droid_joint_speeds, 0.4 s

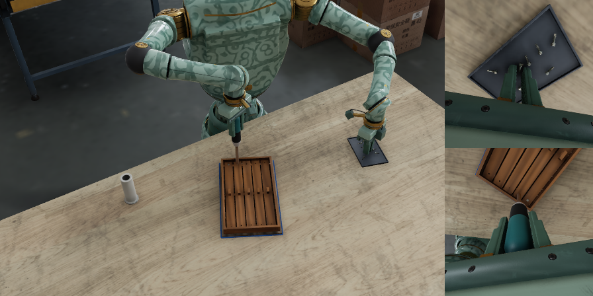R joints 117 31 -106 105 -107 95 8, 483 -118 184, 0 0 -100, 58 -82 0, 31. L joints 73 52 -75 85 103 -98 96, 539 342 15, -1 -1 -100, -57 82 0, 10. Torso joints 254. Base. Camera 1769 -416 1374, -71 14 -69, 24 97 -5

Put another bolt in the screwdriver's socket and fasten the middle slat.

[0.00, 0.00, 0.00, 0.00, 0.00, 0.00, 0.00, 1.00, -0.01, 0.01, 0.01, 0.01, 0.00, 0.01, 0.00, 0.99, 0.000, 0.000, 0.000, 0.000]
